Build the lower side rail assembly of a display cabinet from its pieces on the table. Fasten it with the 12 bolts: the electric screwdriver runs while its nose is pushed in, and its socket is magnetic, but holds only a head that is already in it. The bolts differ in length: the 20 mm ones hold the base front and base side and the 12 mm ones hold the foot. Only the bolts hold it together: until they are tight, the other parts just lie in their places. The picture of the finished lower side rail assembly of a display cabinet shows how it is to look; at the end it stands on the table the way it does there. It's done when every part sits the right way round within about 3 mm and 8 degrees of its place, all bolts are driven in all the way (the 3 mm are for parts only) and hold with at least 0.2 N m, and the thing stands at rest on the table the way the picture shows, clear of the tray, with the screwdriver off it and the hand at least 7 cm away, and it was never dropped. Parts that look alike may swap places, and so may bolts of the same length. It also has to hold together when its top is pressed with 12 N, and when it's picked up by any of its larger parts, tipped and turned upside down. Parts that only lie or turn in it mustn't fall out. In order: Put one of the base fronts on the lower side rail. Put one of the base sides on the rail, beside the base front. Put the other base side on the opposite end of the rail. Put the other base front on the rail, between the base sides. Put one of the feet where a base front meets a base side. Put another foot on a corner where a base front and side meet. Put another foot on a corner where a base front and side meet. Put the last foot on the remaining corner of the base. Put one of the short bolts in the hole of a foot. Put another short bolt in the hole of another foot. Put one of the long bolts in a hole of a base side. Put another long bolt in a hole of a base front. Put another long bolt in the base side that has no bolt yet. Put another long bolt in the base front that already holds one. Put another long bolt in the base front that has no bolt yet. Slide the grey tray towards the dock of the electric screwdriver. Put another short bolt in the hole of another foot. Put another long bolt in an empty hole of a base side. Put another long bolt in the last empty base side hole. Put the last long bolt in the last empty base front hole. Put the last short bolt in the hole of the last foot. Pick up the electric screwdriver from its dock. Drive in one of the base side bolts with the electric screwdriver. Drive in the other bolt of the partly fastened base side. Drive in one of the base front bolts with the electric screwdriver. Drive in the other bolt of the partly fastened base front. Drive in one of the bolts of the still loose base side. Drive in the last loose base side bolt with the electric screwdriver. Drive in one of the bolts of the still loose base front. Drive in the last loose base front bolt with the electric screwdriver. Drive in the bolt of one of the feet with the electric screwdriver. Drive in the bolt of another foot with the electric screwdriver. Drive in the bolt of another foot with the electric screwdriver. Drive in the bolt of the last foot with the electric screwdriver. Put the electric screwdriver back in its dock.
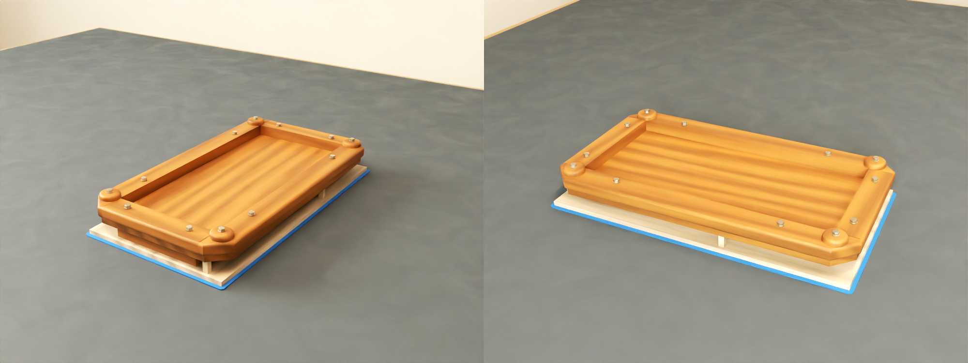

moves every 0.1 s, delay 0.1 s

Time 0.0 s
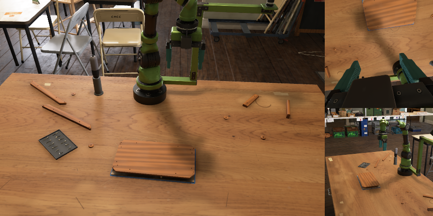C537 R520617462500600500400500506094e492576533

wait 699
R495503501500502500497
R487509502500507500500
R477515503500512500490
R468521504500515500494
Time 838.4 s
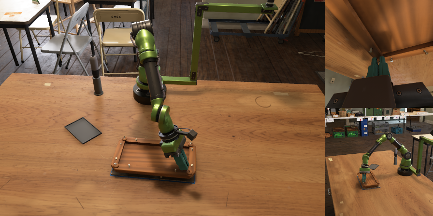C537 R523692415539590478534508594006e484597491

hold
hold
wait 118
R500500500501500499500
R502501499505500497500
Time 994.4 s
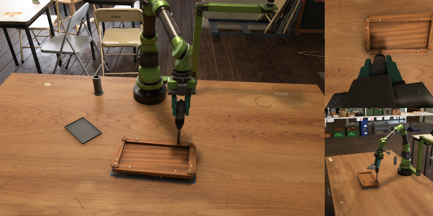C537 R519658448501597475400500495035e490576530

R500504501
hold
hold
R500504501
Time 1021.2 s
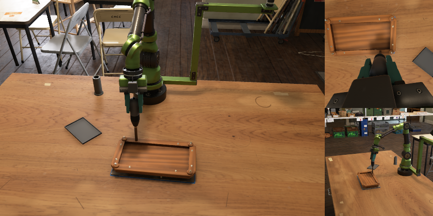C537 R477659453501597475400500496035e486575539

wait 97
R500501500
R500498500
R500496499
R500494499
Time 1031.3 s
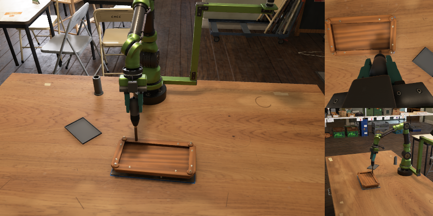C537 R477658453501597476400500496035e486575539

R500488500
R498484502499500500500
R490484507496500499500
R480487513493500498500
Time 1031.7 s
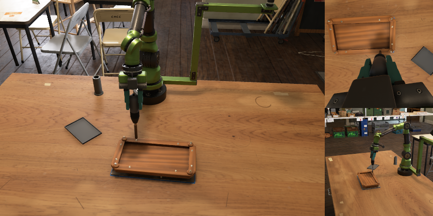C537 R476654453501597476400500496035e486574540

R476490516492500499500
R476492517492500499500
R481495514494500499500
R488497509496500499500
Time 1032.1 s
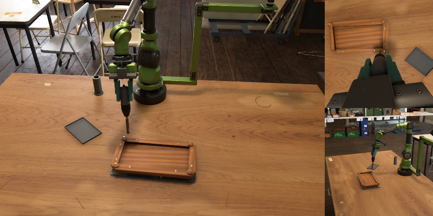C537 R465649460504593464400502496035e488575552

R493499504
R497501501
hold
R500500500
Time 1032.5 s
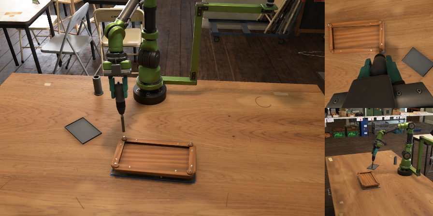C537 R463649462504592461400503496035e489575553

hold
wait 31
R500501500
R500504500
R500506500
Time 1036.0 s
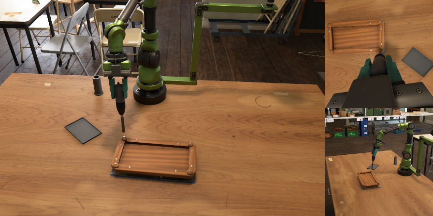C537 R463650462504592461400503496035e489575553

R500506500
R500506500
R500506499
R500504499
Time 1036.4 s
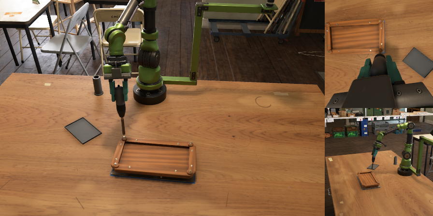C537 R463653461504592462400503496035e488574551

R501502499
hold
R500500500
hold
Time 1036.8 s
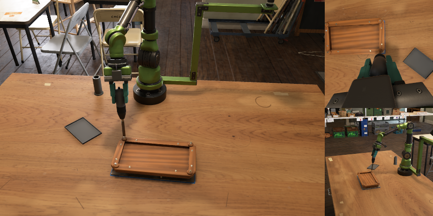C537 R463655461504592462400503496035e488574551

hold
hold
hold
hold
hold
hold
hold
R500500500
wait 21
R500500500
R500501500
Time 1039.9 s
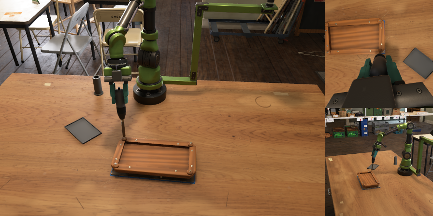C537 R463655461504592462400503496035e488574551

R500501500
hold
R501499498501500500500
R501499495503500501500
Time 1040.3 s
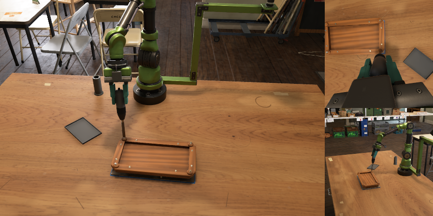C537 R463655461504592462400503496035e488574550

R501499492505500501500
R501498490506500501500
R502499490506500501500
R502499490506500501500
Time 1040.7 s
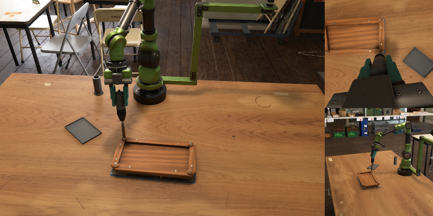C537 R464655457503595470400501496035e486574543

R501499491505500501500
R501499494503500501500
R501499496502500500500
R501499498501500500500
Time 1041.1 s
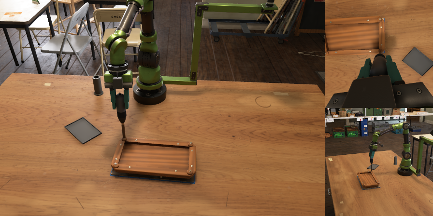C537 R464655454501597476400500496035e485575538

hold
hold
R499499500
hold
hold
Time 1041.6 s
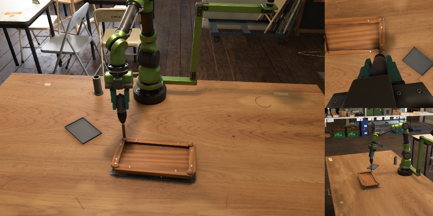C537 R464655454501597477400500496035e484575538

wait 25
R500499501
hold
hold
R500499500501500500500
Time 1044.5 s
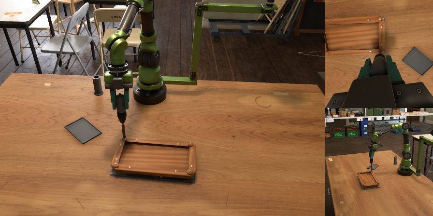C537 R464655454501597477400500496035e485575538

hold
hold
hold
hold
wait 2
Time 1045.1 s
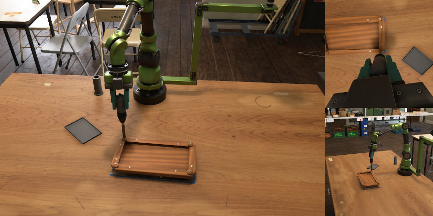C537 R464655454501597478400500496035e484575537

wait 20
R500500500
R500500499
R500500498
R500500499
R501500500
R502500502
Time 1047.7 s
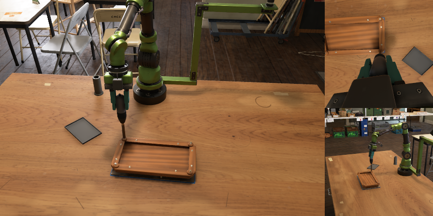C537 R464655453501598478400500496035e484575537

R501500503
hold
R498500501
hold
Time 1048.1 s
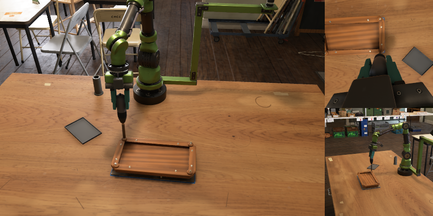C537 R465655454501597477400500496035e485575538

R498500499
R499500498
R500500498
R501500500
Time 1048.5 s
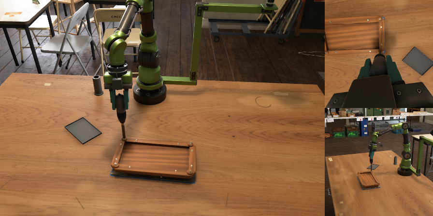C537 R464655454502597478400501496035e484575537

R501500501
hold
R500501501
R500502501
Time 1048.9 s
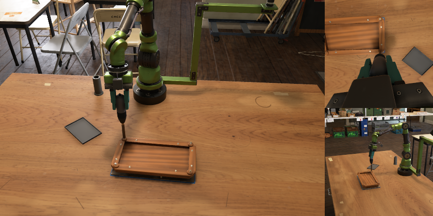C537 R464655454501597478400500496035e484575537

R500503501
R500504502
R500504502
R500504501
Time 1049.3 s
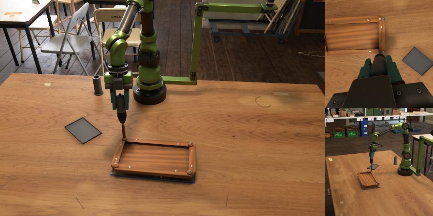C537 R464656454501597477400500496035e485575538

R500504501
hold
hold
R500504501
